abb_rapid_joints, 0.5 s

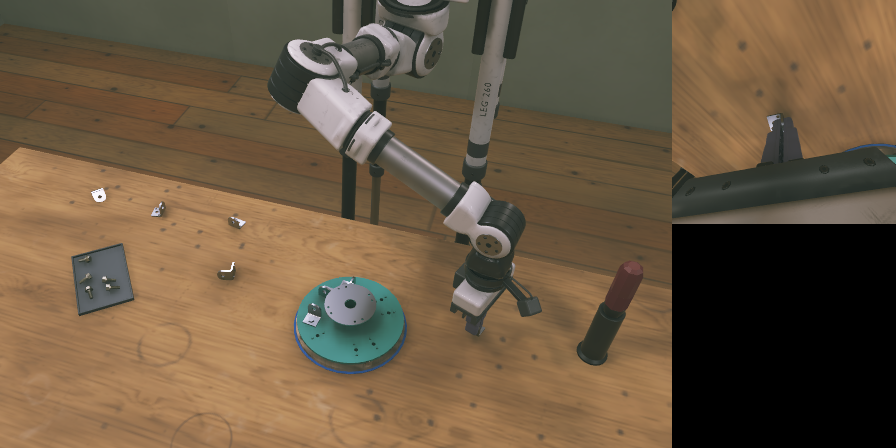R joints 21 109 -109 105 -76 68 10, 675 231 26, 0 0 -100, 93 -37 0, 2. Torso joints 554. Base. Camera 1332 214 869, -68 -23 -70, -31 95 -1
MoveAbsJ [20.8,108.6,-108.9,105.3,-76.0,67.5,10.4], vmax, fine, tool0;
g_MoveTo 2.2;
Set_torso [554.3];
Set_base [0.0,0.0,0.0];

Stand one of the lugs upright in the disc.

MoveAbsJ [23.3,110.0,-106.3,106.4,-74.4,69.3,13.2], vmax, fine, tool0;
g_MoveTo 0.0;
Set_torso [555.2];
